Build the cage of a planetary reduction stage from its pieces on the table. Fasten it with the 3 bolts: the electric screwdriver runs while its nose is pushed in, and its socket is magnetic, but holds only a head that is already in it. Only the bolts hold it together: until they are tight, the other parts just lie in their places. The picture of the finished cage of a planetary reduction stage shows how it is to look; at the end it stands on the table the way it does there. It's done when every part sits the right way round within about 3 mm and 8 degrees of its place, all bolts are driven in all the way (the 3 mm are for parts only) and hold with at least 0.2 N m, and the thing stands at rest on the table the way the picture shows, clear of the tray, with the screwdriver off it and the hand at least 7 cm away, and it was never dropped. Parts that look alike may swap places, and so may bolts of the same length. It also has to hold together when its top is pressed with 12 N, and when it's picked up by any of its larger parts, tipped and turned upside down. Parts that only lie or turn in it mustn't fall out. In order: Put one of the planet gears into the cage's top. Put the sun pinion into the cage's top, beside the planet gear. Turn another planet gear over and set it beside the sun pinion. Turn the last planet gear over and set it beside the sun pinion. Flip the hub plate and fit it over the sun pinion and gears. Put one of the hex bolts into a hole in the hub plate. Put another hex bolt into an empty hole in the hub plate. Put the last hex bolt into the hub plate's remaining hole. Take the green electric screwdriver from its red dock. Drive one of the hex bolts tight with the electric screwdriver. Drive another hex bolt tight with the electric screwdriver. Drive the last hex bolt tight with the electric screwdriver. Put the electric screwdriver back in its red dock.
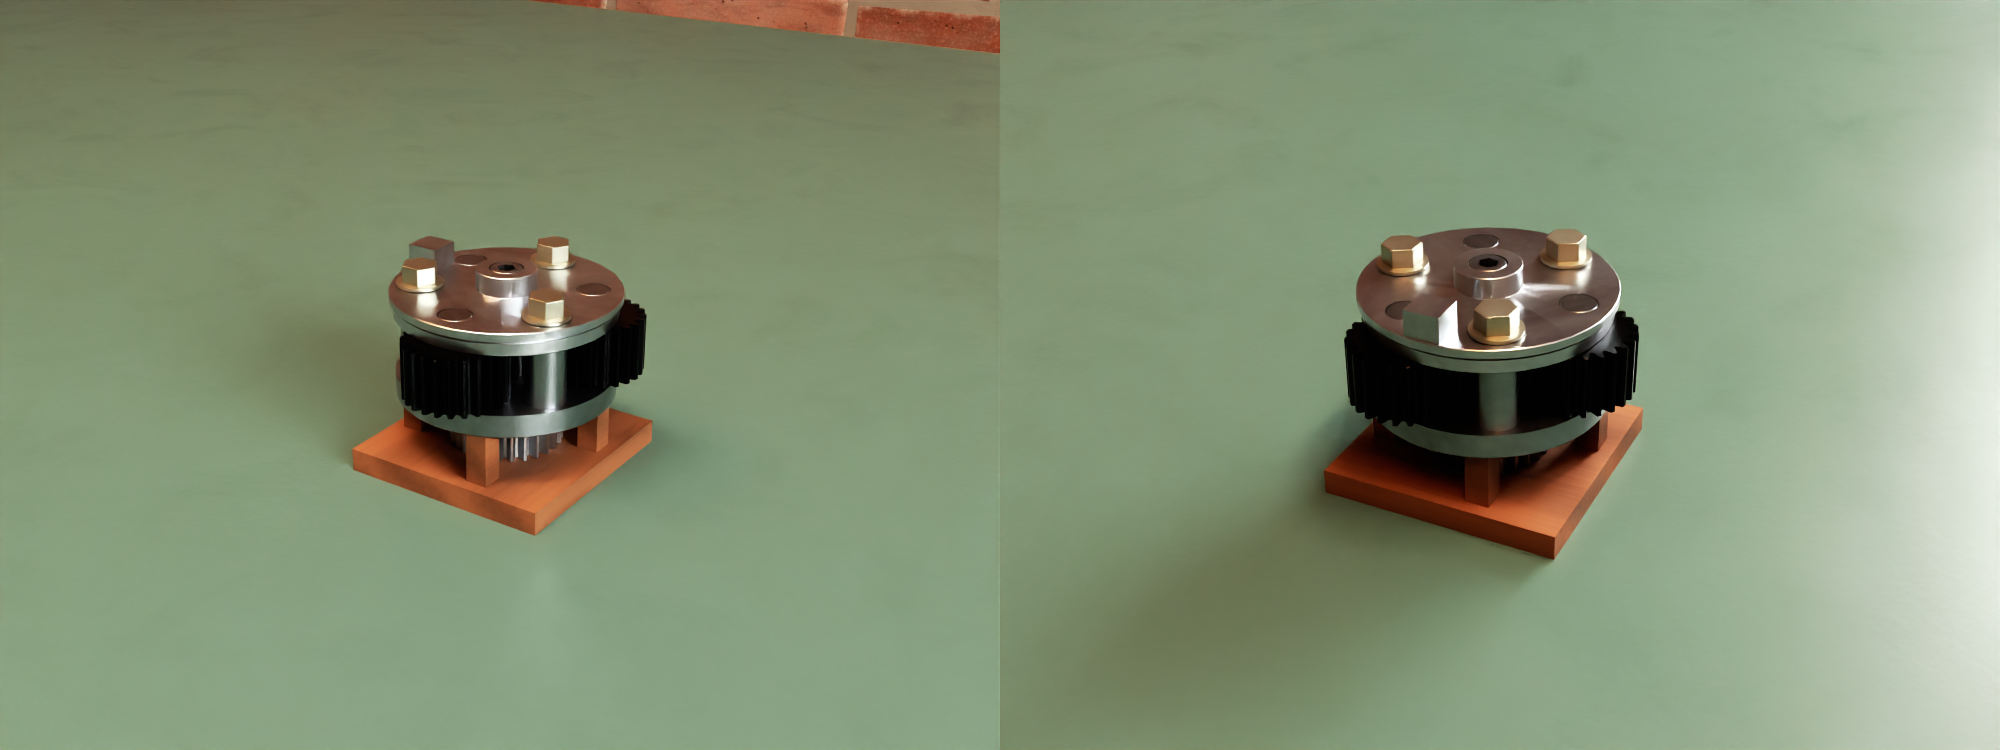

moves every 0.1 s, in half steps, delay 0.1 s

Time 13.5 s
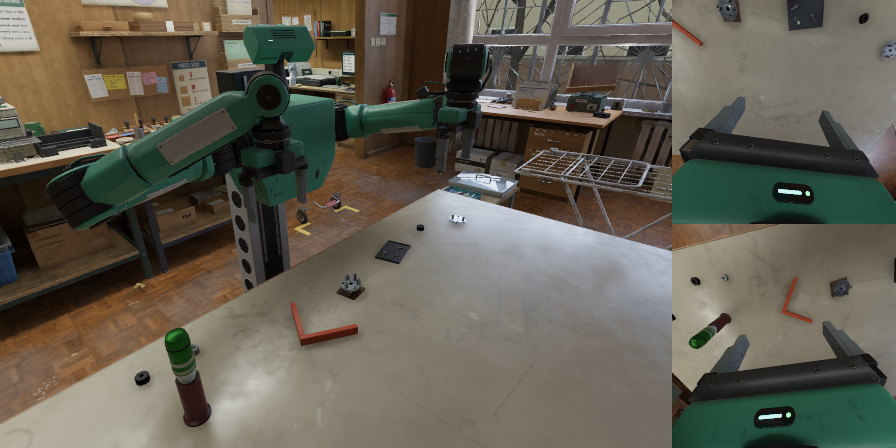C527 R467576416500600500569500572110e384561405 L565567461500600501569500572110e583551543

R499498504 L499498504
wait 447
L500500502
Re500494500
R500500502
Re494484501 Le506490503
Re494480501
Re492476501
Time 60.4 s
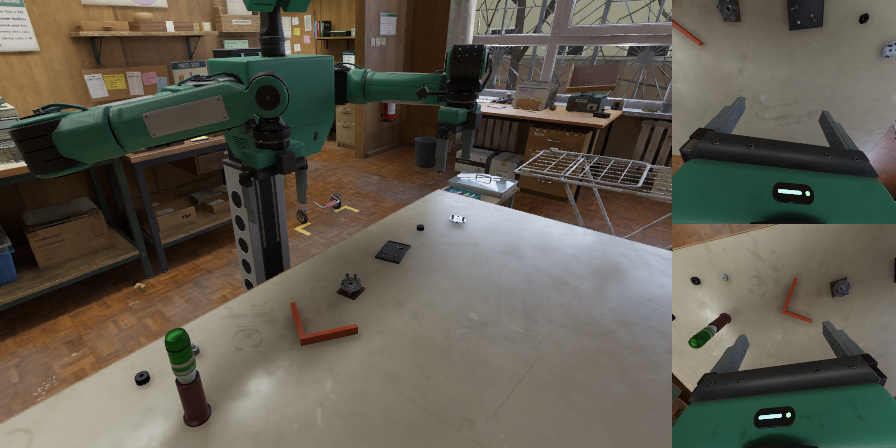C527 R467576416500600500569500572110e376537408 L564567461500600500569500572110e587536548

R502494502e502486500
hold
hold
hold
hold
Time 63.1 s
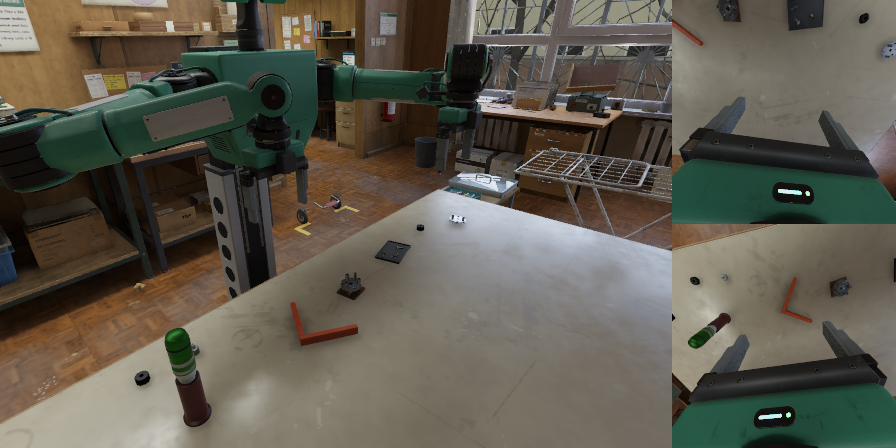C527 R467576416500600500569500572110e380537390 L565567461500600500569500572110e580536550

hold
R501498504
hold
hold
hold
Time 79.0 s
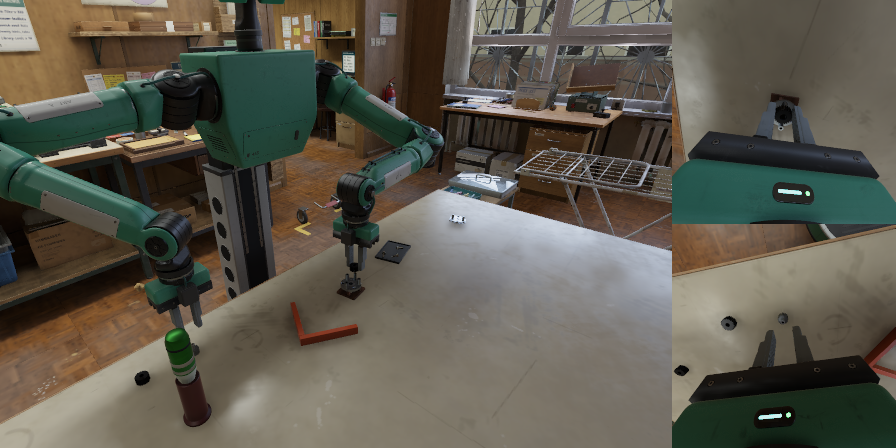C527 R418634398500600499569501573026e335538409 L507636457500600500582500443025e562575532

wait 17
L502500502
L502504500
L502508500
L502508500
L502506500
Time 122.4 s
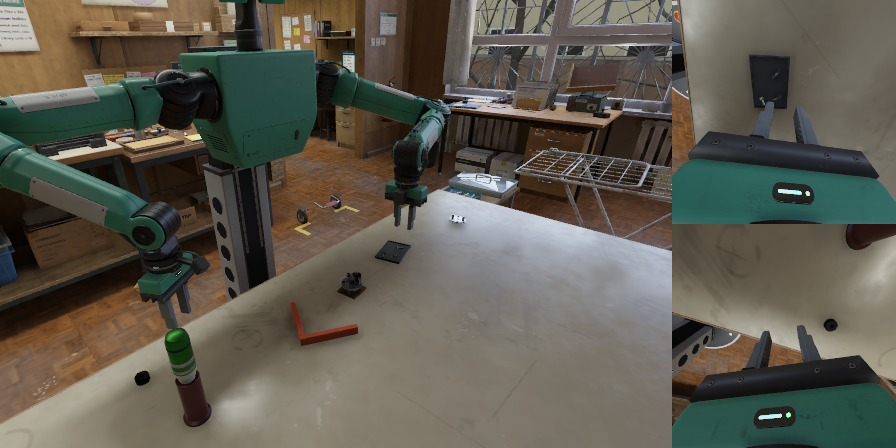C527 R411630400500600499473500404039e330533413 L545626494500600499581500441031e579562581

R437520425500558500500
R451524431500552500500
R463522445500540500500
R478516467500526500500
R488512484498514502500
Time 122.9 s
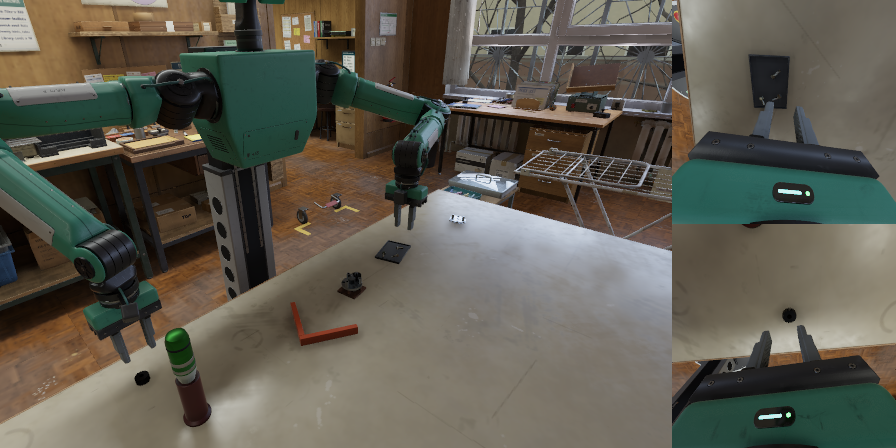C527 R397636382500600500433500426039e327529416 L545626494500600499581500441031e579562581

R497506496
R500502500
hold
hold
hold
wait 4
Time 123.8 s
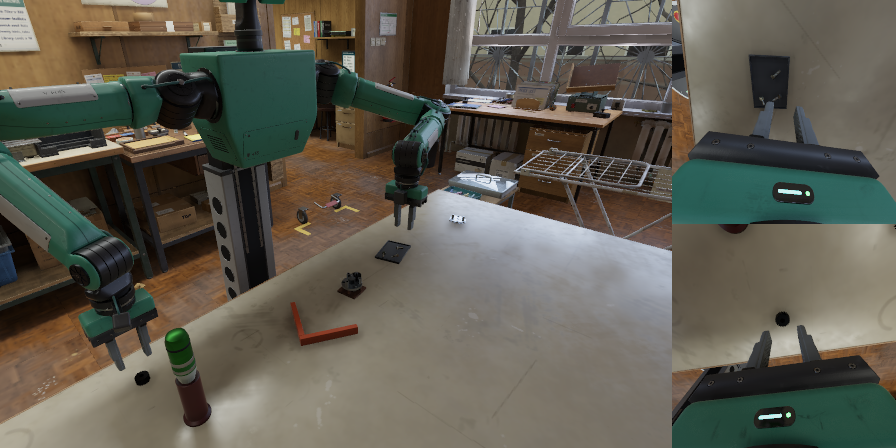C527 R397637381500600499431499427039e328529416 L545626494500600499581500441031e579562581

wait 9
R500498502500500500496
R500504502500502498500
R502512502500506498500
R502524500502510500500
R504534499502512500500
R504536499500510500500
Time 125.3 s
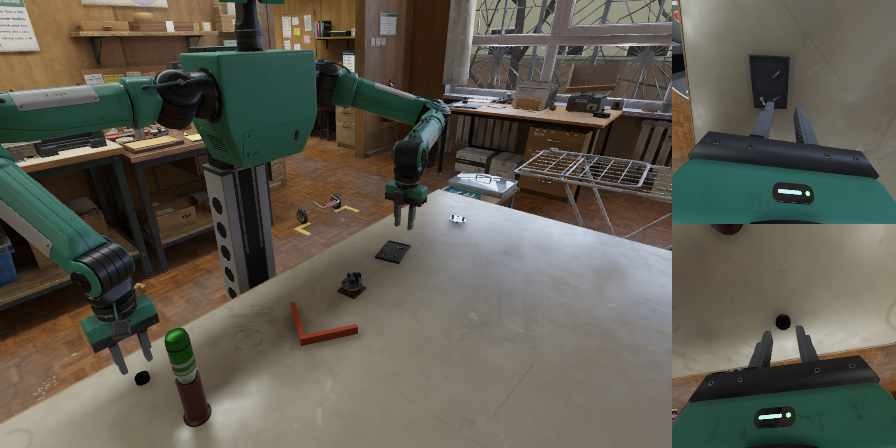C527 R397642381500600500427500431035e329532414 L545626494500600499581500441031e579562581

R502530500500508500500
R500522502
R499516504
R501512504
R501506504
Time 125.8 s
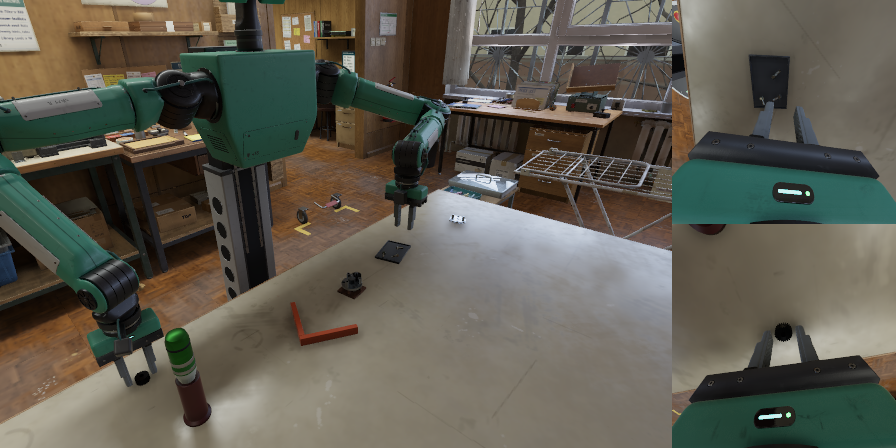C527 R398649381500600500425501434035e331536412 L545626494500600499581500441031e579562581

R500502502
hold
hold
R500496502500500500465
hold
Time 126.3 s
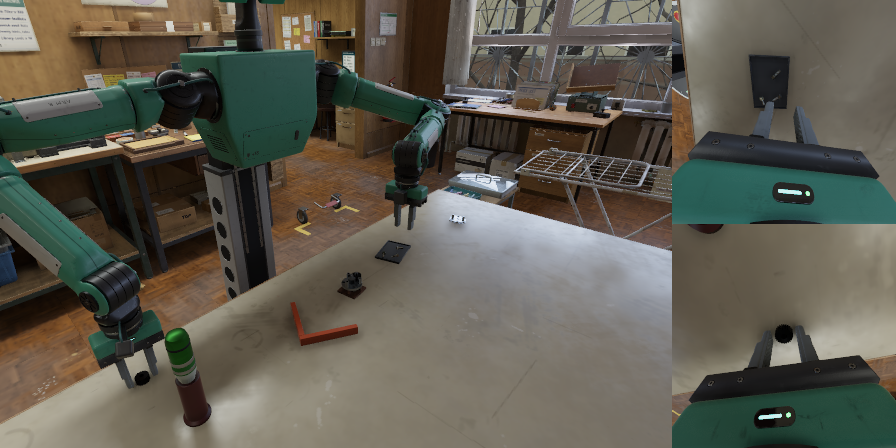C527 R398649381500600500425500434035e332536412 L545626494500600499581500441031e579562581

R500498502
hold
hold
R499490504
R499482504
R500468502
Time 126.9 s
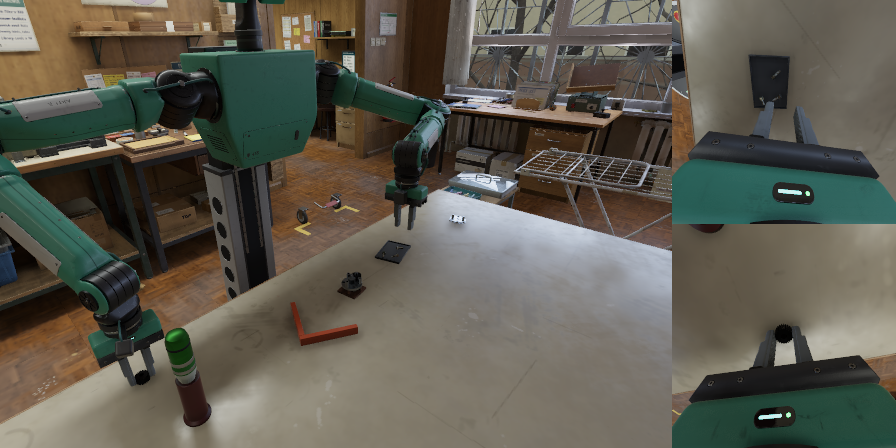C527 R398648381500600500425500434025e331535412 L545626494500600499581500441031e579562581

R502458502
R501462504
R499472504
R500486502
hold
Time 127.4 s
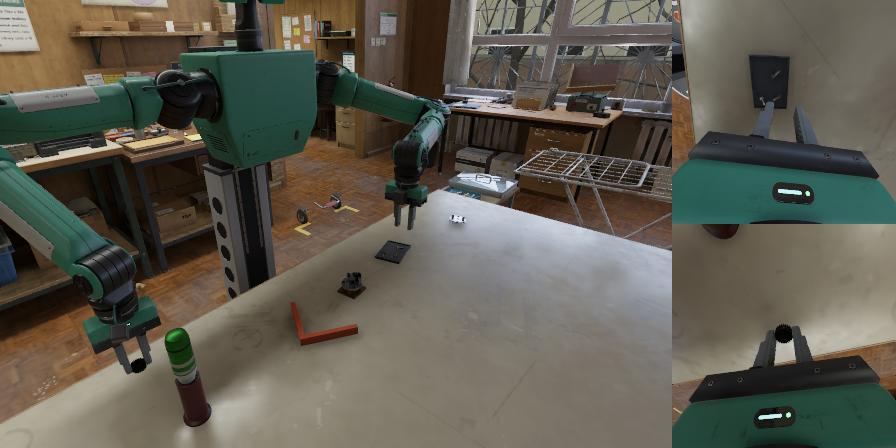C527 R398640381500600500425501434025e329532414 L545626494500600499581500441031e579562581

hold
hold
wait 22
R500496502 L498498502498502502506
R501490504500500498500 L493496495494506503500
R503480508501498496500 L484494486487510506500
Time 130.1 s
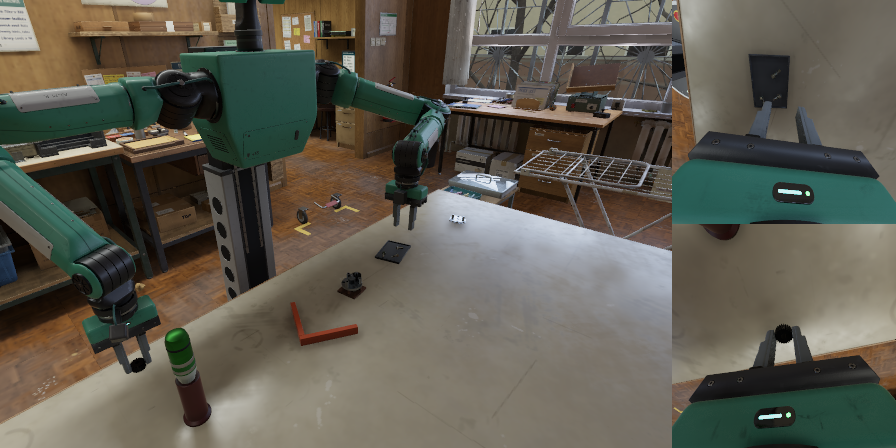C527 R398640381501600501425501434025e329531414 L544625494499600498580499440037e579562581

R511462520506492489500 L469490472478516511500
R524446533513484482500 L455486460470524516500e497506508
R537432551520476472500e478476525 L441480446459532521500
R548424567525470465500 L432476438452538526500e492518511
R557420574528466459500e479484523 L426474436450540528500
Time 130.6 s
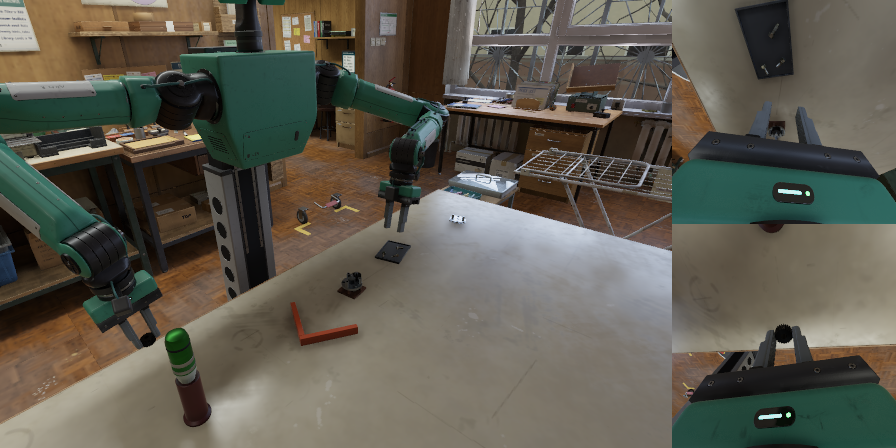C527 R405627391518597515439523424025e324524420 L531622482480594471564490424037e578566583

R563420571528466455500 L430470436448538525500
R576440569526464453500 L429480440448538523500
R585454560525466451500 L435476441447534521500
R598472550521470448500 L438476439445528519500
R605482542519476448500 L434474439440524514500
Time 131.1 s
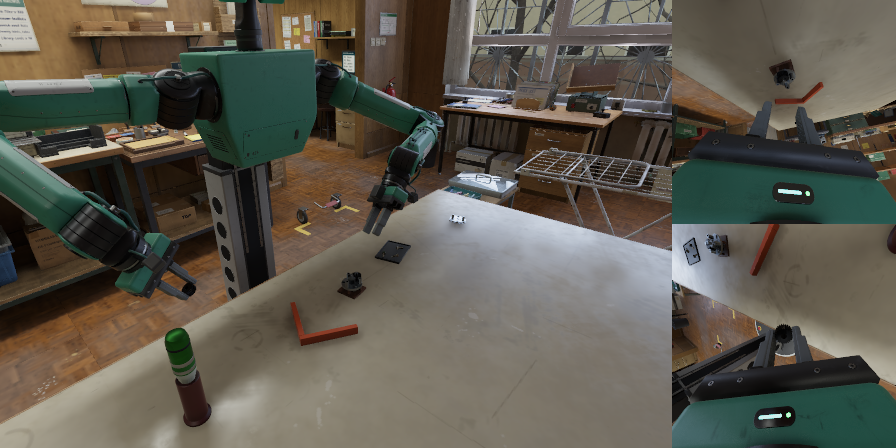C527 R425612407545577545480558421025e325527418 L514616465451567445543463417037e574575583

R606486540515480446500 L435472441438520512500
R600488540511484445500 L437470445438518510500
R603488542510486443500 L437470445436516510500
R607490543510486441500 L435472445434516511500
R609488543510486439500 L436472447438514510500
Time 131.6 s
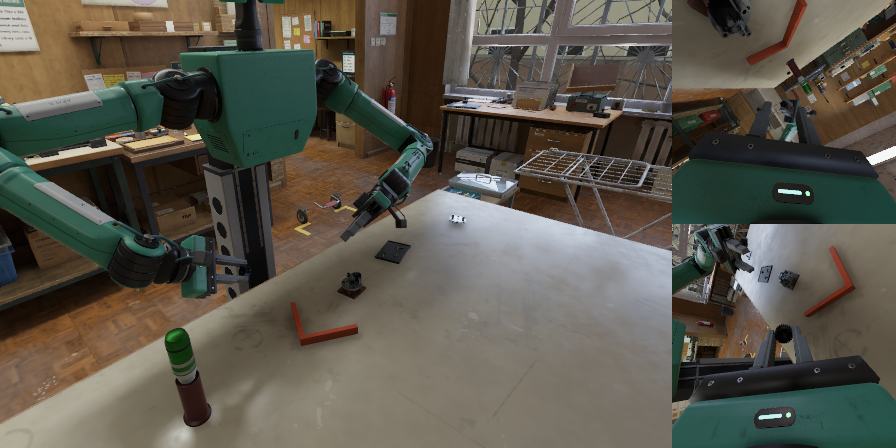C527 R452610418567542561524566429025e337541408 L498609449435526428535426442037e562594578

R607486543510486439500 L442474450446512509500
R599482542509488445500 L453478461461508507500
R591484543509490451500 L464488471475504505500e440548468
R574486538507492463500e565566484 L478494483
R556492534503494476500 L487496490496500499500
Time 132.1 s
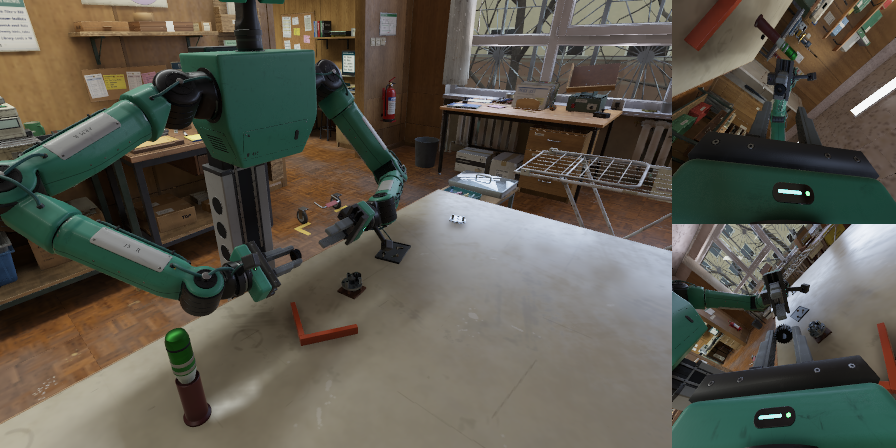C527 R476607428570504571559553439025e355562402 L487605439430500429536414464037e544612570

R535494525502498488500 L492496497
R516498516501500496500
hold
R501498504
hold
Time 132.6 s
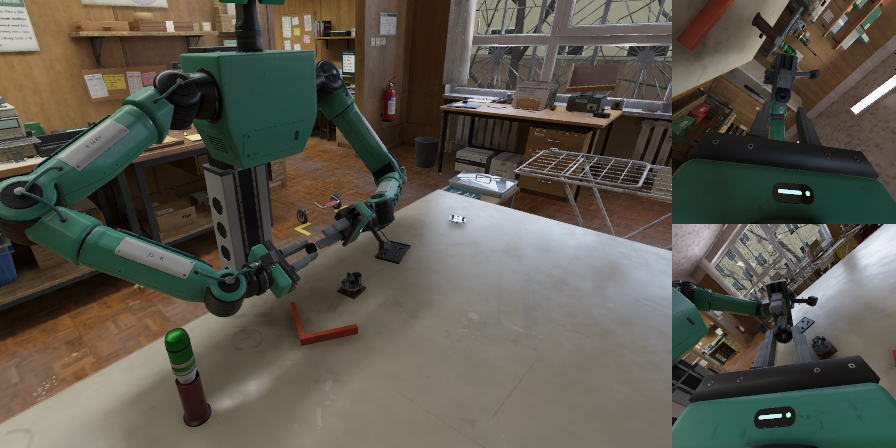C527 R481606432569500572563550440025e359565401 L486604439430500429536413465037e543612569

hold
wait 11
L498498500
L493500495
L485500488
L480502483
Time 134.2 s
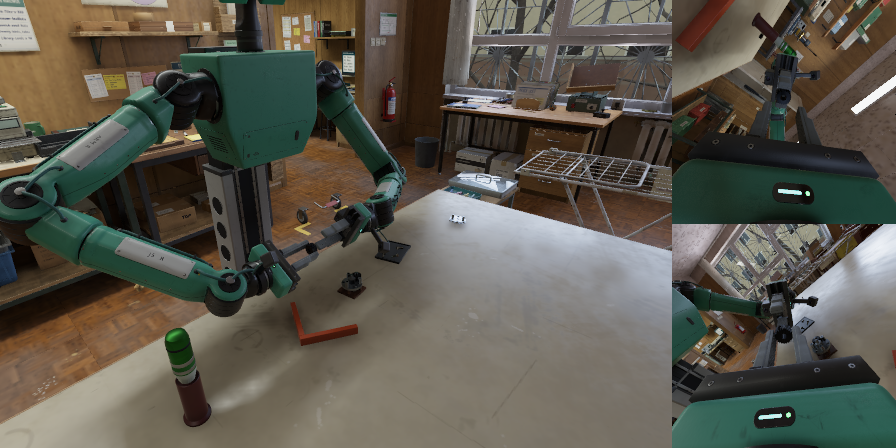C527 R481606431569500572562550440025e360566401 L485605437430500429536413465037e542613567

L478500481
L482500483
L485498488
L487498492
L491498495
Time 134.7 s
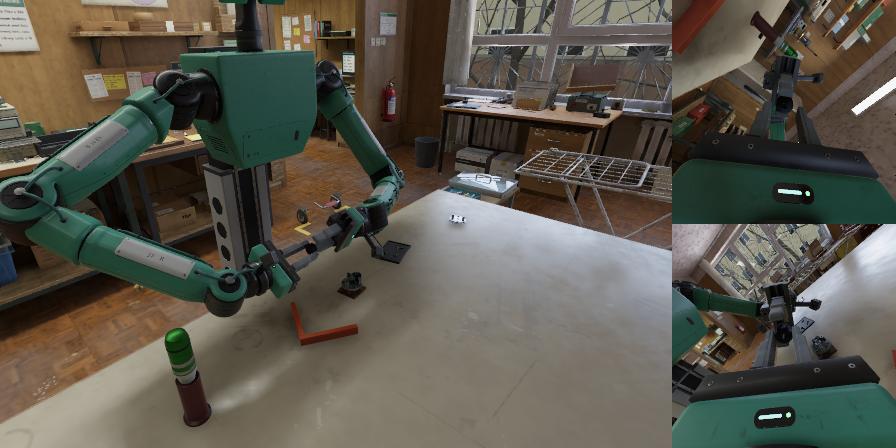C527 R481606431569500572562550440025e360565401 L480605432430500429536413465037e540613562

L494498497
L496498499
hold
hold
L500498502500500498463
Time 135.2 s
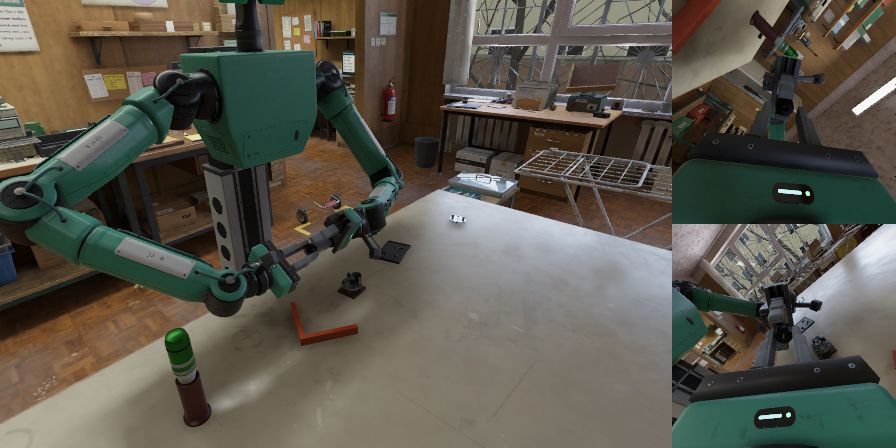C527 R481606431569500572562550440025e360566401 L479605432430500429536413465037e540614561

hold
hold
hold
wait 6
R500498502500500500515
R500498502500500500512
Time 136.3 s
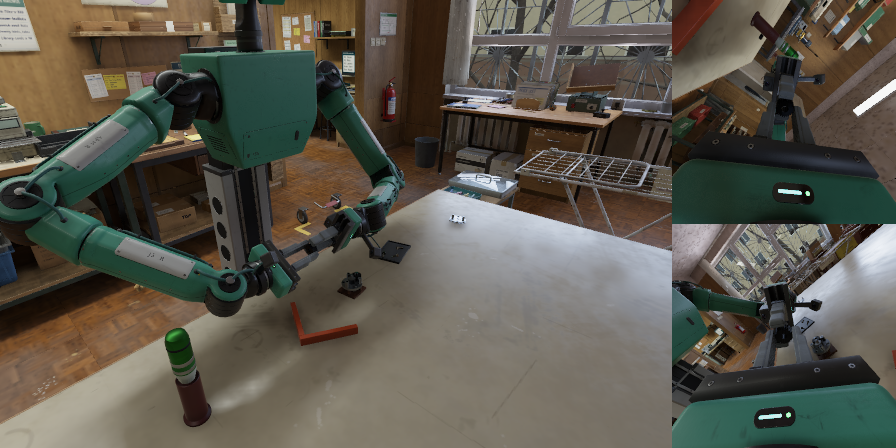C527 R481606431569500572563550440025e360566401 L479605431430501429535413465025e540613561

hold
R499498504
hold
R494500499
R489500492
R482498483
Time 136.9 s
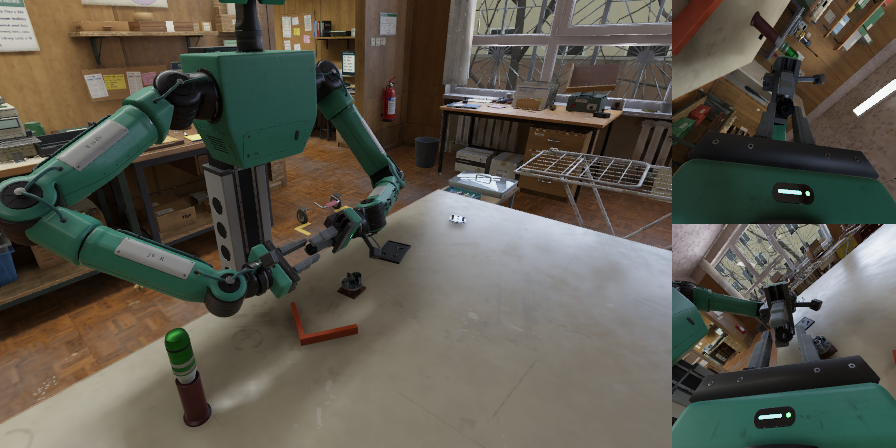C527 R481606431569500572563550440037e359565401 L479605431430501429535413465025e540613561

R477498479
R473498476
R475496476
R480496483
R487498488
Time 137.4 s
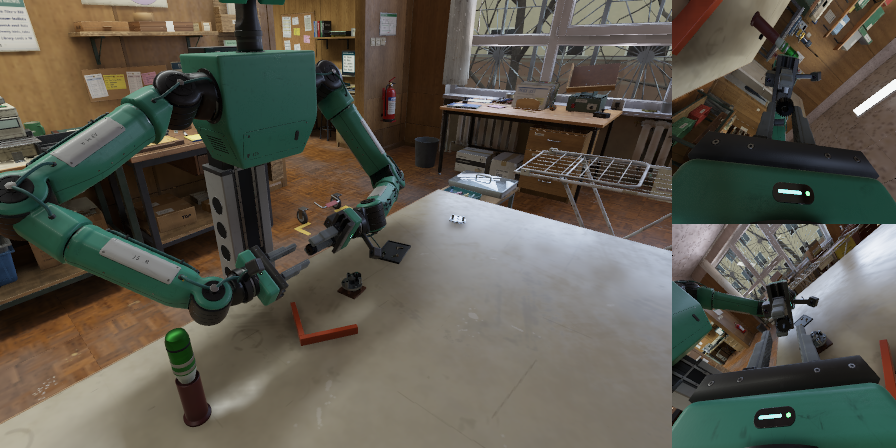C527 R474606425569500572562550440037e355562402 L479605431430501429535413465025e540613561

hold
hold
R499498504
hold
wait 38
R500496502500500500505
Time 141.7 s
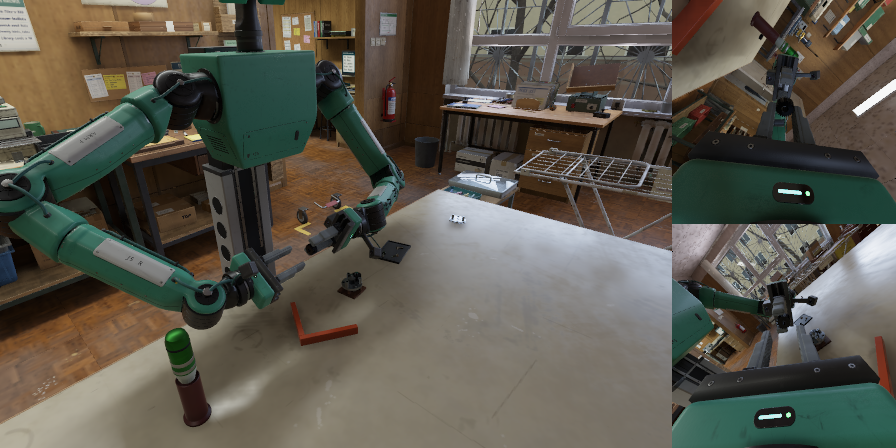C527 R473606423569500572562550440037e355562402 L479605431430501429535413465025e540613561

R495492507499500506500 L501502504504500497500
R488484515502500512497 L503508508509500491500e539466493
R474470529505502525500 L508516515521500481500
R460458541507504535500 L513526522534500472500
R451454538510506544500 L519532527543500463500
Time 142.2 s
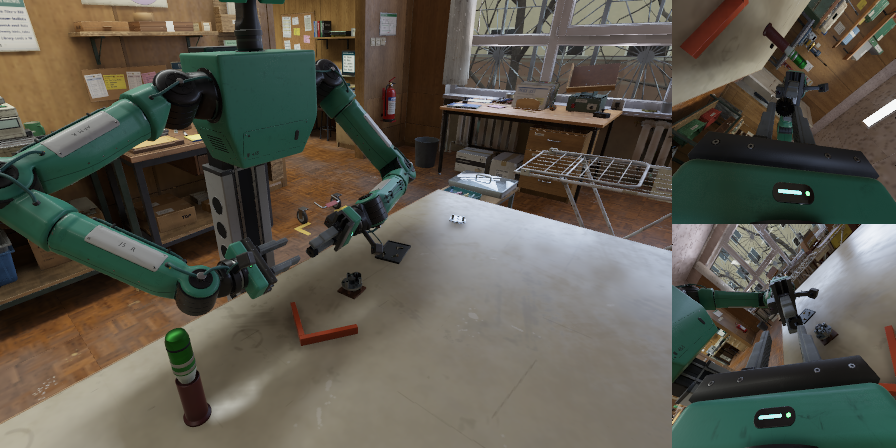C527 R468601428570509571552561441039e348553403 L481609434431520430525416452025e555600558

R446458527512506548500 L522538529548500458500e577386452
R439474504513508550500 L524540531550498456500
R432490479513512552500 L526540534553498455500
R424510451513516556500 L528538534555496453500
R422526435513516556500 L528538534553496453500
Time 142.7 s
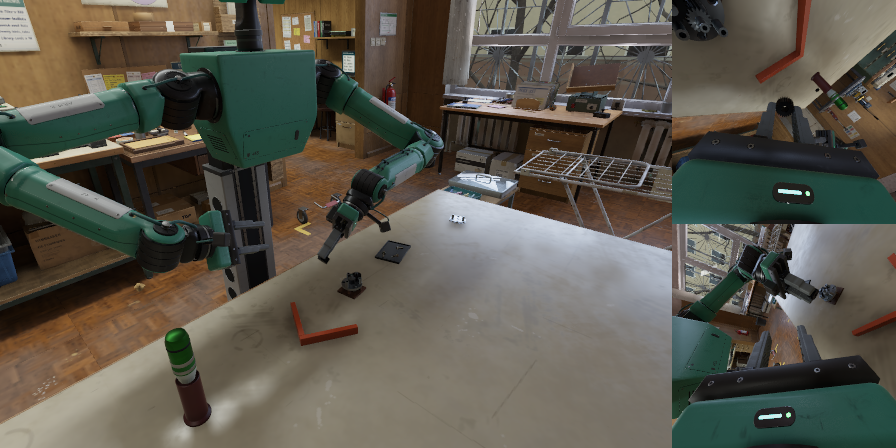C527 R452596426567533566512583446039e334537410 L487620442450571450497441419025e567577545

R422536423513520554500 L527536538553496453500
R424536421511522552500 L529534538553496453500
R427530426509526550500 L527532538548496456500
R429528430508528547500 L523530537546496460500
R429526430506532545500 L518528531537498467500
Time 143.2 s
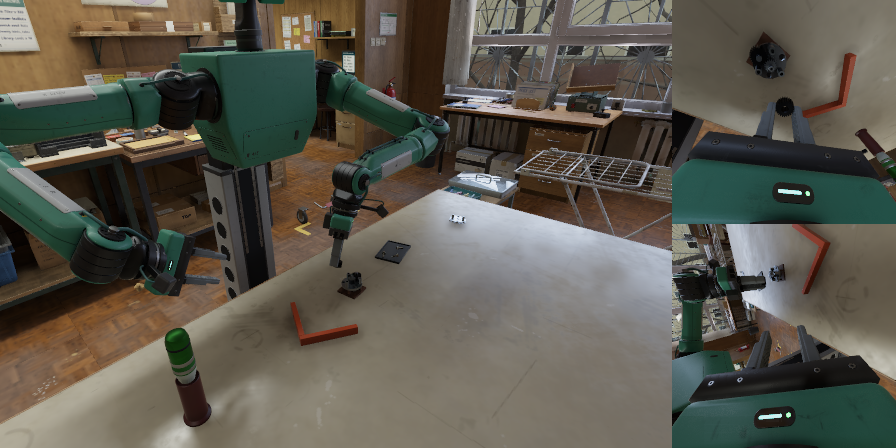C527 R432605405560557557463582457039e328530415 L495629450486598487486485402025e564564527

R426528423504534545500 L513528522528498475500e474484452
R422530419504536547500 L508526513516498488500
R420530419504536547500 L503518506
R420528421504536547500 L499510504
R420528421504536547500
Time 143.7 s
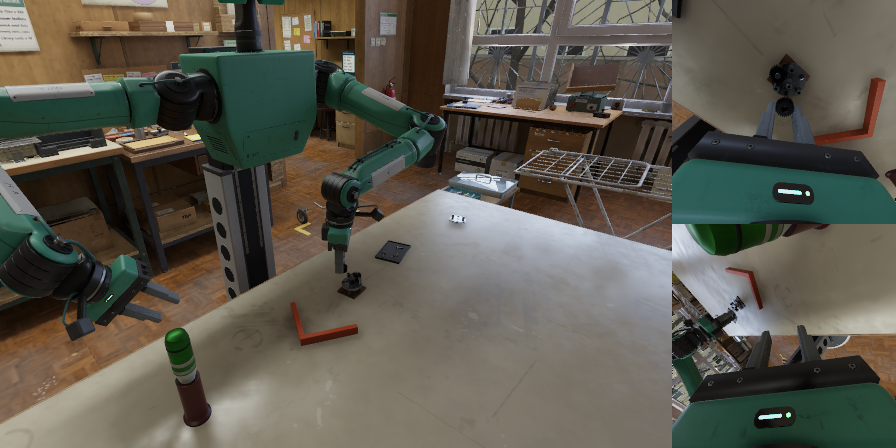C527 R414612386549576543425562476039e326528418 L497634453498600500487500401025e560563520

R422528423502538545500
R427526428501538540500
R427524428497538536500
R424526423495542536500
R424526423493546535500
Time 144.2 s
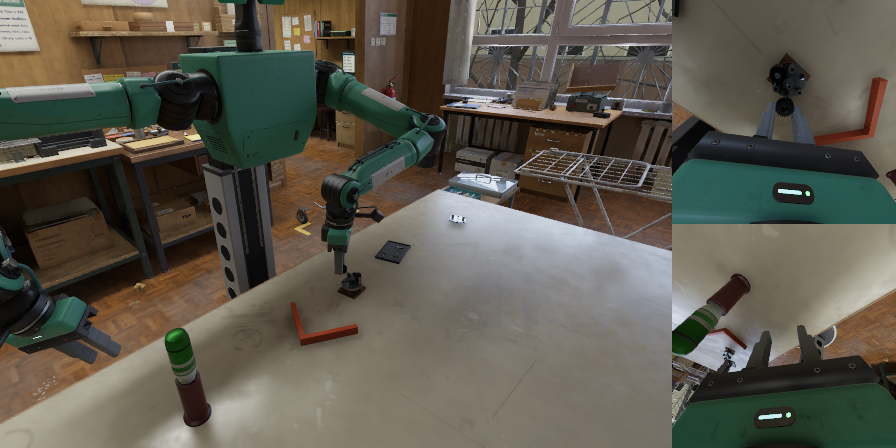C527 R392620363530591528405528511039e327529416 L497635453498600500486500401025e560563520

R424526421491548535500
R440528423488548533500
R461532426488546531500
R491534430486544528500
R517534434485544524500e545544464
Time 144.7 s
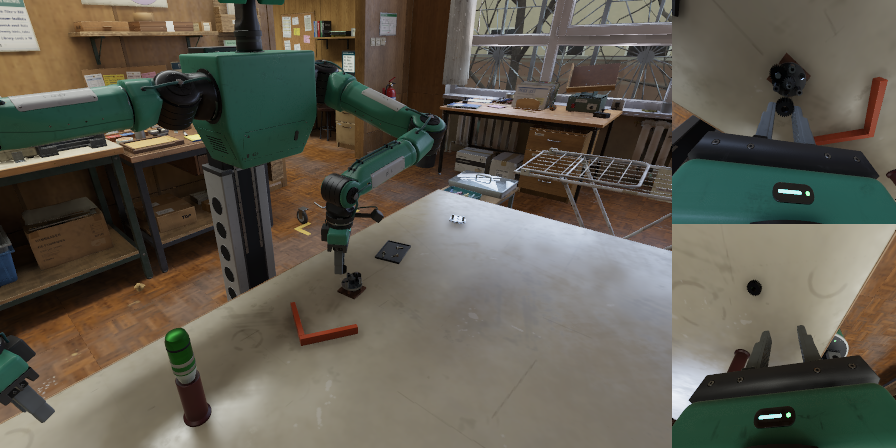C527 R379628342511599510413504549039e332535411 L497635453498600500486500401025e560563521

R536534444485538520500
R540536457488530517500
R532532474492520511500
R520520487495510505500 L500496502
R508508497
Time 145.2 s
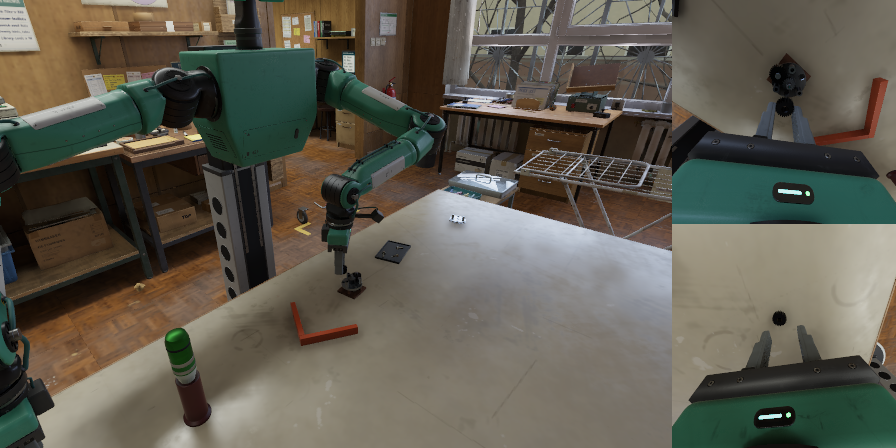C527 R386637332500600501427499569039e342544405 L497635453497600500486500401025e560562521

R504502503498500500500
hold
hold
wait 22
L500502502500500498500
L500506502
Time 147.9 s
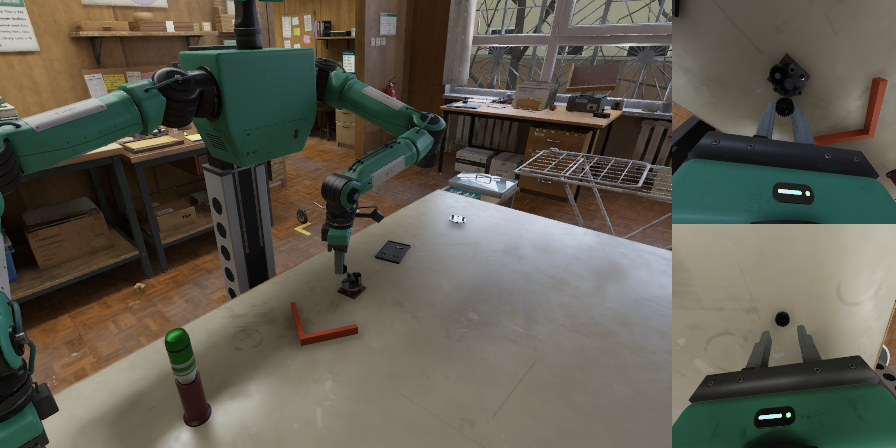C527 R387637332500600500427500569039e342545405 L497635453498600500486500401025e560562520

L500514502498500498500
L502520502498498498500
L501522504
L500520502
L500518502
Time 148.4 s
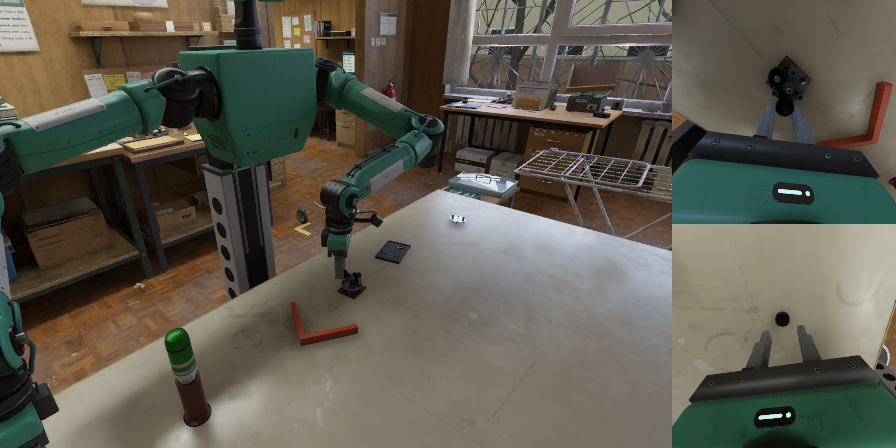C527 R387637332500600500427500569039e342545405 L497639453499600500487500401025e558565520

L500516502
L502510502
L502504502
hold
hold
